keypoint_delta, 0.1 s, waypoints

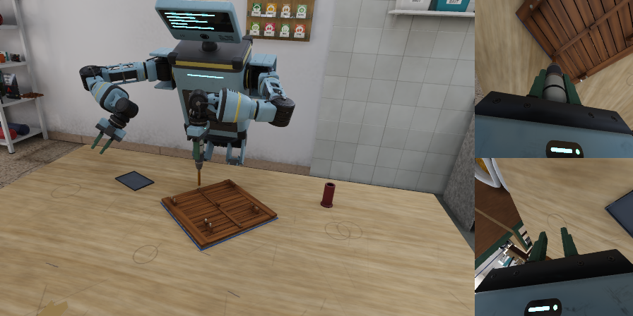R -558 511 1172, -55 77 -33, 80 59 4, 28. L -127 471 1067, 0 100 0, -25 0 -97, 31. Base. Camera 646, 2 41 91, 100 -4 0

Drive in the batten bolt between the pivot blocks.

R499500500502500500502500500 L499504502510501529495501469 B500501500
